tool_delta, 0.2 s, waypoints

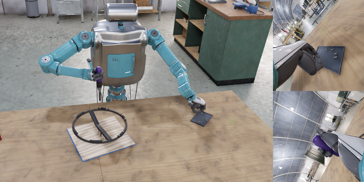R -126 740 1396, 87 -42 -25, -28 -1 -96, 0, tips 66 95 78, 21 30 77, 5 28 64. L 450 1052 1485, 3 100 7, -95 5 -29, 0, tips 18 -41 105, 19 -54 107, 7 -45 63. Base. Camera 1093, 3 52 85, 100 -5 0

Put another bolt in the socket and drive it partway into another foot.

R500500500500499500500t498500502i501501489m501505494 L503517496501497519500t500497499i501503498m500500500 B500500500
